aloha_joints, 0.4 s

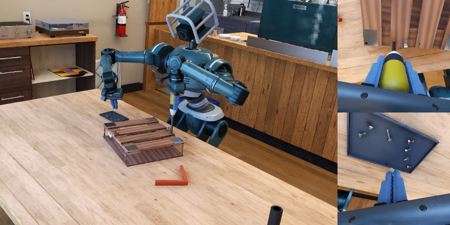R joints 84 51 -95 110 -83 102 21, 349 -246 55, -36 -17 -92, 62 -78 -10, 2. L joints 92 57 -70 122 -76 109 -136, 358 227 217, 0 1 -100, -41 -91 -1, 35. Torso joints 298. Base. Camera 1506 1363 803, -65 -66 -36, -73 68 8
[1.614, 0.999, -1.216, 2.136, -1.333, 1.898, -2.380, 0.32, 1.467, 0.892, -1.661, 1.925, -1.454, 1.774, 0.359, 0.02, 0.298, 0.000, 0.000, 0.000]

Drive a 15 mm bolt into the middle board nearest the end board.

[1.605, 1.003, -1.220, 2.140, -1.340, 1.890, -2.384, 0.00, 1.375, 0.968, -1.485, 1.925, -1.336, 1.484, -0.087, 0.00, 0.297, 0.000, 0.000, 0.000]
